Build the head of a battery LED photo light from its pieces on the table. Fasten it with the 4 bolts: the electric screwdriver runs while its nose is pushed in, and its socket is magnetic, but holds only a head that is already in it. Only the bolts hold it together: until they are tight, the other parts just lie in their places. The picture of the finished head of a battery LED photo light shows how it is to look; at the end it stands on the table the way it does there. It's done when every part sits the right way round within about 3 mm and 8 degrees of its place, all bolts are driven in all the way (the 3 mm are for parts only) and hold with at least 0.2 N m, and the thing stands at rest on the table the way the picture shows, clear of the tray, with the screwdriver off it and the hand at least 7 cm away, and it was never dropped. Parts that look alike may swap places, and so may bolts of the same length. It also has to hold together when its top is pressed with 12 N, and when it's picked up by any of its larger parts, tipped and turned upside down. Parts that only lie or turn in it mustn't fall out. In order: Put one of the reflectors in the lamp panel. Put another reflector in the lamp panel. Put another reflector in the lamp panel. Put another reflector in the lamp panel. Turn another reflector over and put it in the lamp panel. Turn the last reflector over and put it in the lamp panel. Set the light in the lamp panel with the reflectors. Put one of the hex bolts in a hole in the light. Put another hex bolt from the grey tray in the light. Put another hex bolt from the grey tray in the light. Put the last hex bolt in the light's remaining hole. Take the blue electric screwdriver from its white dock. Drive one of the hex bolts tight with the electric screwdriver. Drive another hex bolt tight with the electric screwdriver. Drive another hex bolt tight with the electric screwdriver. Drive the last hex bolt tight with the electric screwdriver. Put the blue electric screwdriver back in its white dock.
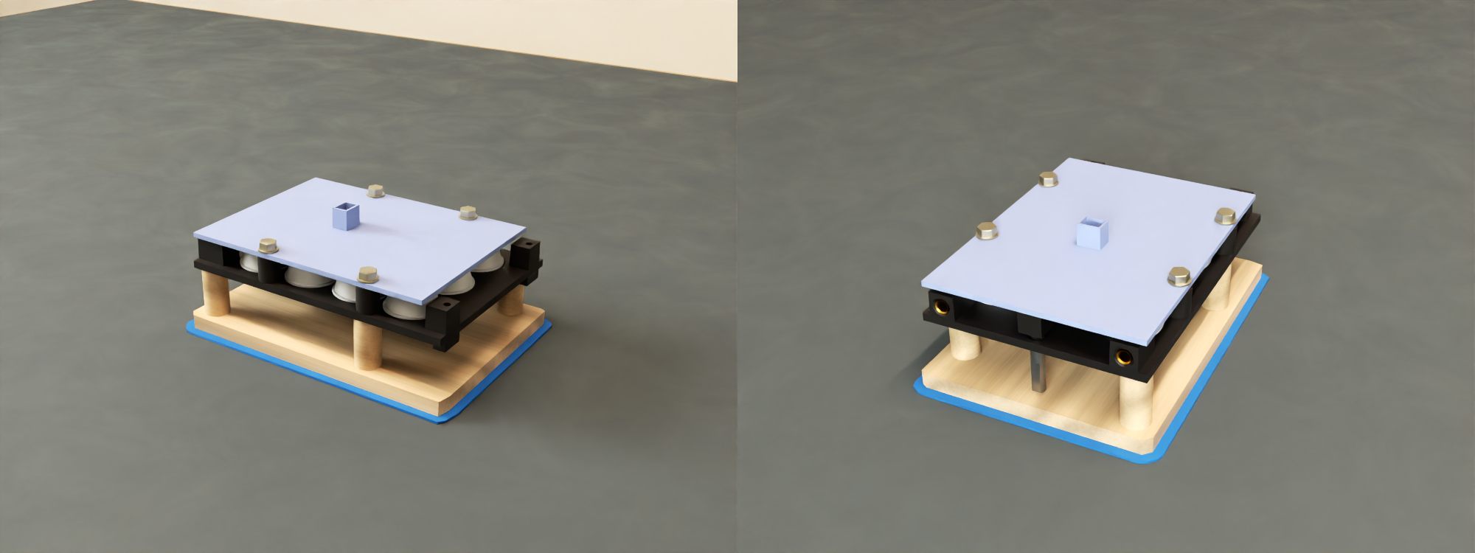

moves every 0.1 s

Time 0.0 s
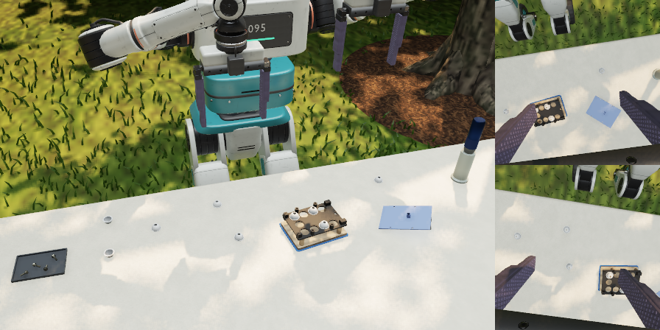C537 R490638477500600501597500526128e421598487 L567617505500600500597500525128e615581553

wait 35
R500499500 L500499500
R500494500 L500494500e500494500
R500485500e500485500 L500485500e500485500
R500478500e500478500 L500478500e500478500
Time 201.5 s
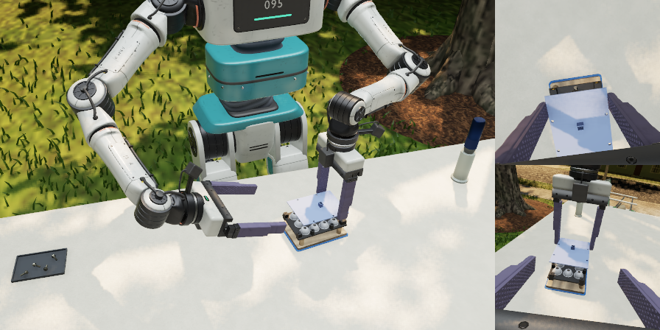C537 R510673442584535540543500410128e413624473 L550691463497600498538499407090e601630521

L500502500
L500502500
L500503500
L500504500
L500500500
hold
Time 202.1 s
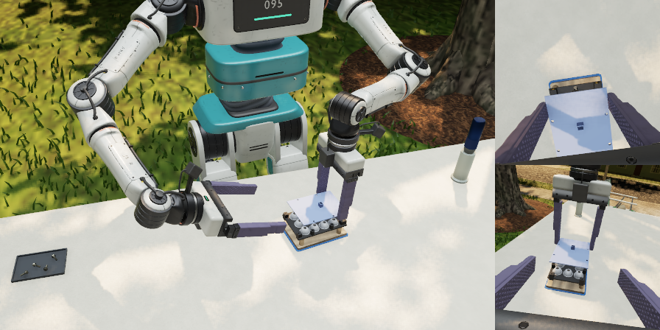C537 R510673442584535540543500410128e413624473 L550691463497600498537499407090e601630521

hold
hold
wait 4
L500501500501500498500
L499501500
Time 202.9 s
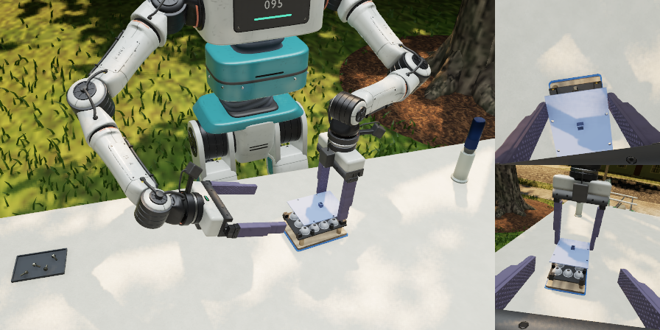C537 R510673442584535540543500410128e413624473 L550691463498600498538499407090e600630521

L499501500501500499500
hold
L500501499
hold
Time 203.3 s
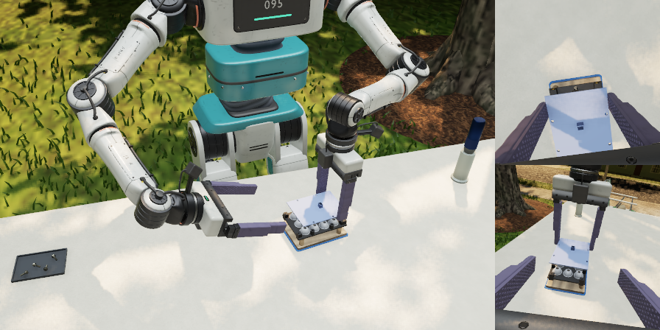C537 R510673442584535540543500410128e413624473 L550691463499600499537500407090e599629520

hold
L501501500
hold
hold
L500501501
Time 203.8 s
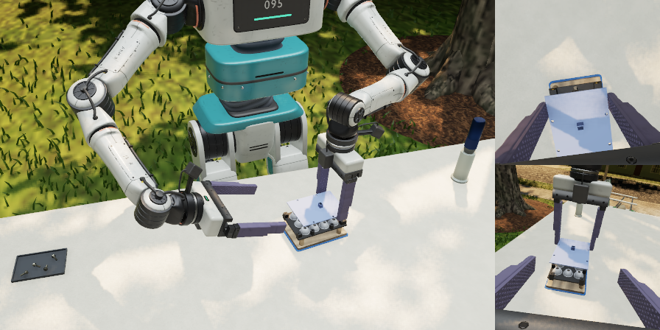C537 R510673442584535540543500410128e413624473 L550691463498600499537500407090e600629520

hold
L499501501
hold
L499499498
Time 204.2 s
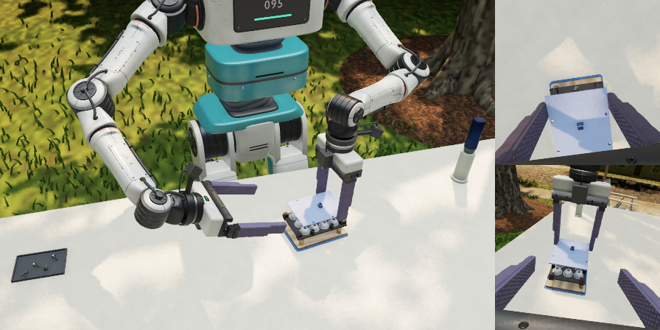C537 R510673442584535540543500410128e413624473 L550691464499600499538500407090e600630520

L499499498
L500499498
hold
L501499499
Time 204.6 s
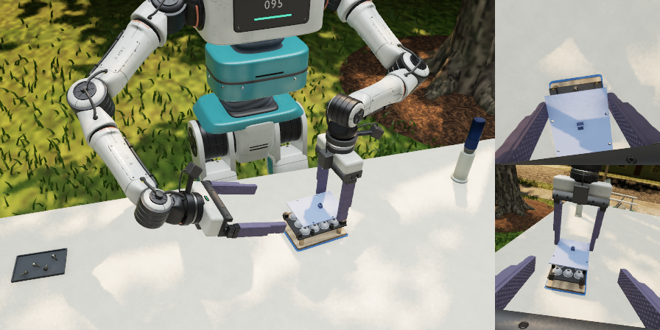C537 R510673442584535540543500410128e413624473 L550691463499600500538501407090e599629520

hold
L501500500
hold
L500501500
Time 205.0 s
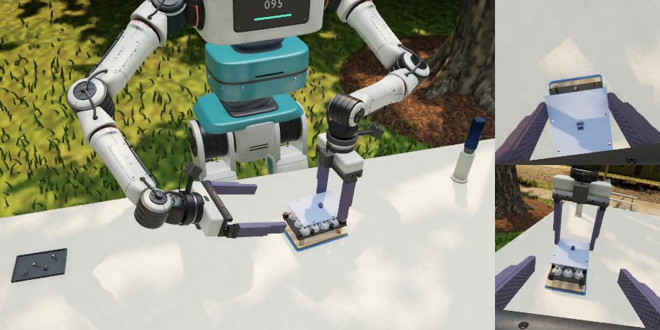C537 R510673442584535540543500410128e413624473 L550691463498600499538500407090e600629520

hold
L499502500
hold
hold
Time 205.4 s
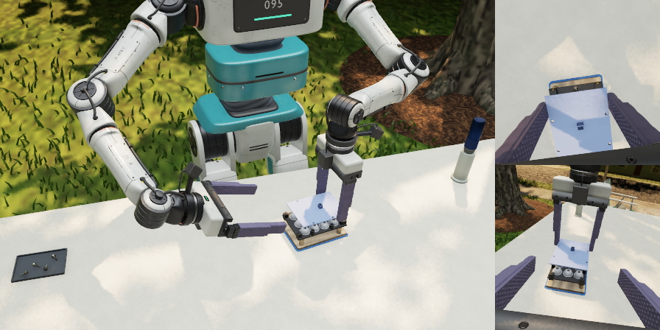C537 R510673442584535540543500410128e413624473 L550692463499600499538500407090e599630520

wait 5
L500500500
L500502500
L500503500
L500505500
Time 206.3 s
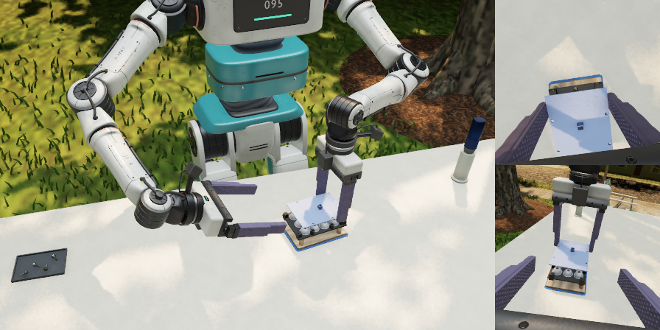C537 R510673442584535540543500410128e413624473 L550692463498600499538500407090e599630520

L500505500
L500505500
L500505500
L500506500500499500500
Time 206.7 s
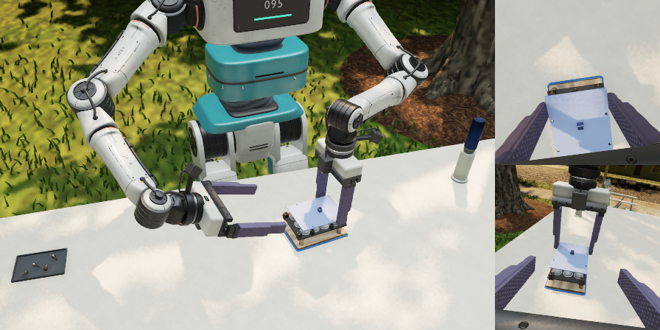C537 R510673442584535540543500410128e413624473 L550695463499600499538500407090e599631521

L500505500
L500504500
L500504500
L500503500
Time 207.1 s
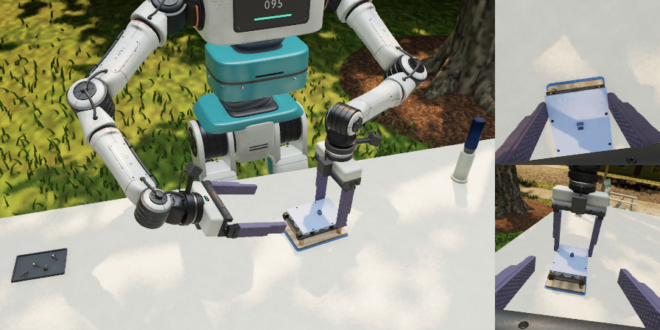C537 R510673442584535540543500410128e413624473 L550697463499600499538500408090e599632521

L500502500
hold
L500502500
hold
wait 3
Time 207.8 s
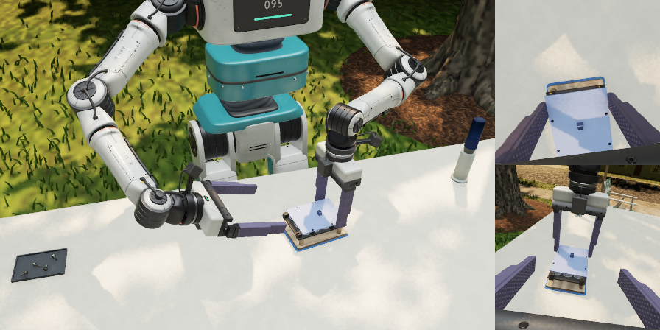C537 R510673442584535540543500410128e413624473 L550697463498600499538500408090e599632521

Le498504501
hold
L500501500500500499514
hold
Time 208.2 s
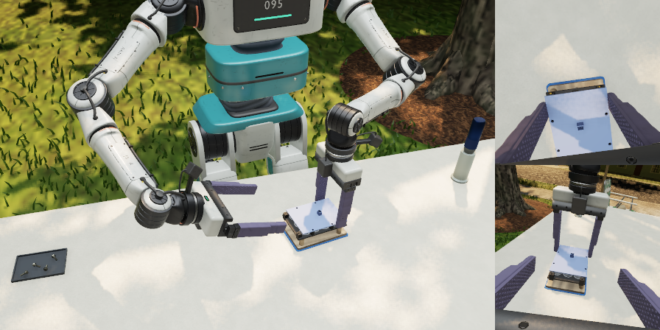C537 R510673442584535540543500410128e413624473 L550697463498600499538500408090e598633522

hold
hold
hold
hold
hold
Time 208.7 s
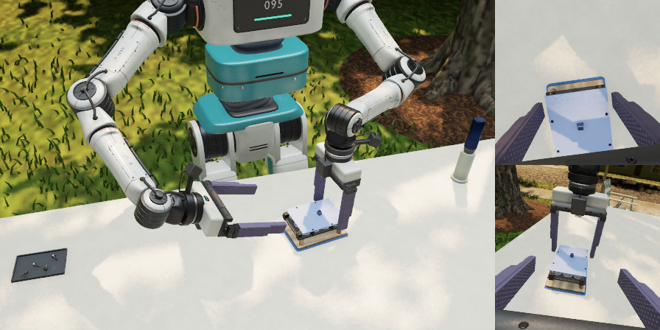C537 R510673442584535540543500410128e413624473 L550697463499600499538500408104e598633521

L500498500
L500495499
L498492498
L494491497500500500460
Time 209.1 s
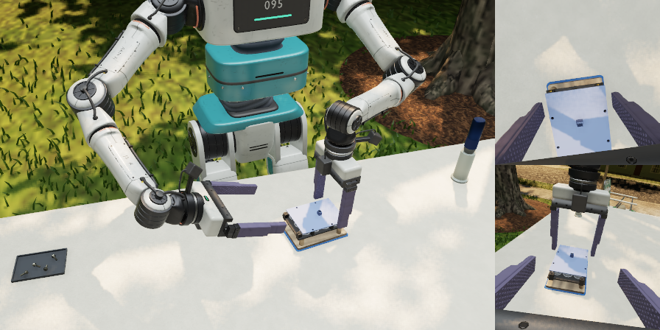C537 R510673442584535540543500410128e413624473 L549695463499600499538500408104e598632521

L488494495500500500460
L483498493500500499460
L481501493
L482502493500501499461
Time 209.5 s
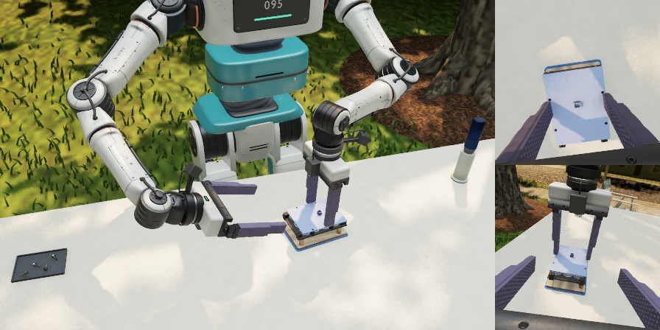C537 R510673442584535540543500410128e413624473 L542694460500600500538500408068e592631517

L488502495
L495502498
L499502499
hold
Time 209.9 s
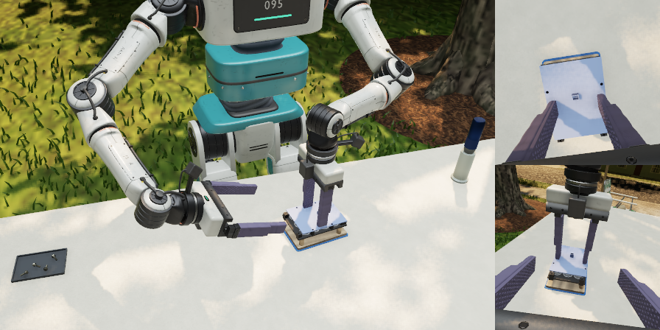C537 R510673442584535540543500410128e413624473 L539695459500600500537500407062e589631515

hold
hold
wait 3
L500502500
L500504500
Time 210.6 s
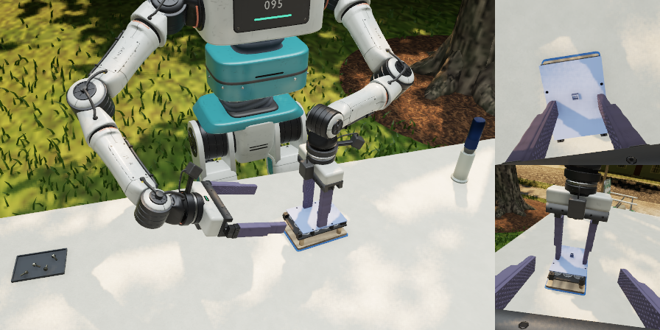C537 R510673442584535540543500410128e413624473 L539695459500600500537500407062e589631515

L500504500
L500504501
hold
L501503502
hold
